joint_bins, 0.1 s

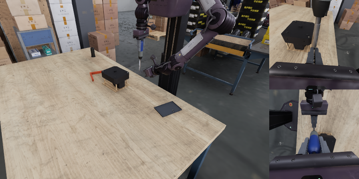R joints 103 -2 -114 110 -63 4 94, 317 57 1070, 1 0 -100, 96 26 1, 30. L joints 43 53 -115 94 13 24 -143, 315 68 902, 16 -89 -42, -98 -18 0, 2. Torso joints 921. Base. Camera 962 785 1394, -53 -64 -55, -78 63 1

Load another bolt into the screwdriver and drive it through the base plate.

128 128 128 128 128 128 128 0 128 129 128 129 128 128 128 0 128 128 128 128
